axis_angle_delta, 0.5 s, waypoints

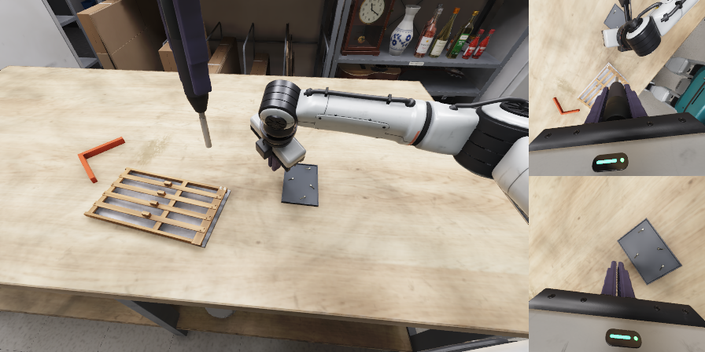R 577 -112 61, 39 -7 -92, -82 -47 -32, 4. L 493 33 344, 1 1 -100, -88 -47 -1, 36. Base. Camera 148 -13 501, 66 -11 -74, -16 -99 0

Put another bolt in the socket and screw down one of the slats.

right position: 1.7 -6.7 -0.4; rotation: 0.34 0.42 -0.84 42.9; gripper: 0.9
left position: -3.8 0.6 -0.3; rotation: -0.02 0.96 -0.27 0.4; gripper: 2.6
base: 0.0 0.0 0.0
